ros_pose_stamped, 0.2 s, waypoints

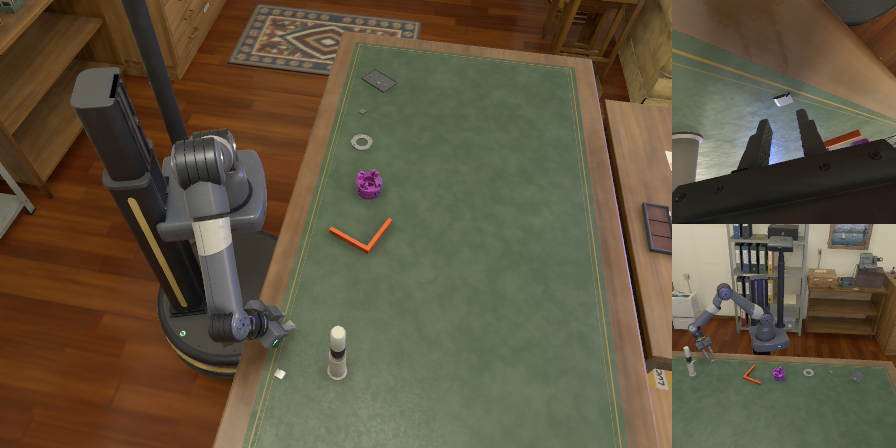R 207 -435 46, 49 35 -80, -53 85 4, 32. Base. Camera 256 -999 1205, 8 59 -80, 99 -13 0
pose: {position: {x: 0.2074, y: -0.4347, z: 0.0459}, orientation: {x: -0.255, y: 0.913, z: 0.106, w: 0.300}}
gripper: {position: 0.0320}
base: {forward: 0.0000, left: 0.0000, turn_left: 0.000}

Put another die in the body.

pose: {position: {x: 0.2053, y: -0.4342, z: 0.0228}, orientation: {x: -0.276, y: 0.899, z: 0.099, w: 0.326}}
